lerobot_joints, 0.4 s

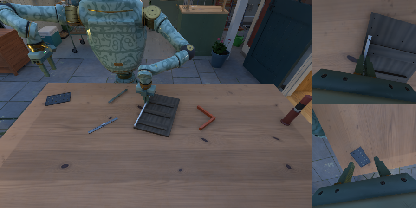R joints 123 66 -113 122 -114 102 -68, 407 -302 246, 0 0 -100, 100 0 0, 60. L joints 62 47 -79 110 93 -101 77, 417 208 38, 0 0 -100, 29 96 0, 6. Torso joints 307. Base. Camera 1120 262 690, -72 1 -69, 0 100 1
{"right_j1.pos": 122.6, "right_j2.pos": 66.3, "right_j3.pos": -112.9, "right_j4.pos": 122.3, "right_j5.pos": -113.7, "right_j6.pos": 101.8, "right_j7.pos": -67.7, "right_grip.pos": 54, "left_j1.pos": 61.9, "left_j2.pos": 46.7, "left_j3.pos": -78.7, "left_j4.pos": 110.3, "left_j5.pos": 92.9, "left_j6.pos": -101.4, "left_j7.pos": 77.2, "left_grip.pos": 5, "t1.pos": 307.3, "forward.pos": 0.0, "left.pos": 0.0, "turn_left.pos": 0.0}

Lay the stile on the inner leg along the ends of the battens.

{"right_j1.pos": 122.6, "right_j2.pos": 66.3, "right_j3.pos": -112.9, "right_j4.pos": 122.3, "right_j5.pos": -113.7, "right_j6.pos": 101.8, "right_j7.pos": -67.7, "right_grip.pos": 54, "left_j1.pos": 61.1, "left_j2.pos": 46.5, "left_j3.pos": -78.8, "left_j4.pos": 109.8, "left_j5.pos": 91.7, "left_j6.pos": -100.5, "left_j7.pos": 76.7, "left_grip.pos": 0, "t1.pos": 307.3, "forward.pos": 0.0, "left.pos": -0.1, "turn_left.pos": 0.0}
